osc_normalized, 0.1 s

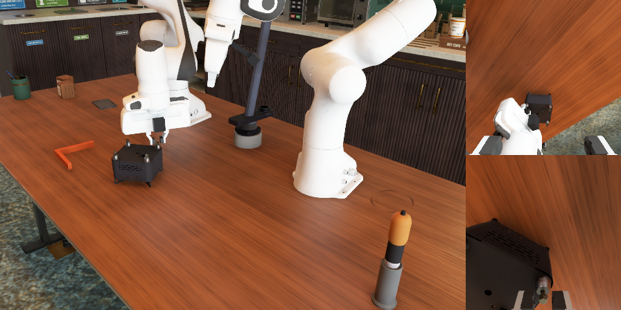R 362 -19 870, -1 0 -100, -93 36 1, 16. L 288 158 1085, 12 -13 -98, 73 68 0, 80. Camera 975 980 1368, -61 -66 -43, -74 67 1

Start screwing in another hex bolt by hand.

[0.000, -0.001, 0.000, 0.011, -0.008, 0.000, 0.66, 0.000, 0.000, 0.000, 0.000, 0.000, 0.000, -0.99]
